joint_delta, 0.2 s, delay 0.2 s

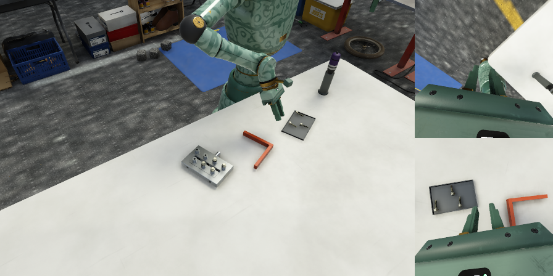R joints 28 85 -59 127 41 -56 70, 396 -390 93, 53 -4 -84, 17 -97 15, 24. L joints 58 69 -40 119 138 -139 113, 400 361 267, 0 0 -100, 30 -95 -1, 24. Torso joints 333. Base. Camera 758 -1227 911, -45 51 -74, 75 66 0

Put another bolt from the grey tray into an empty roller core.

R436377488472241504719500 L499500500500499500500500
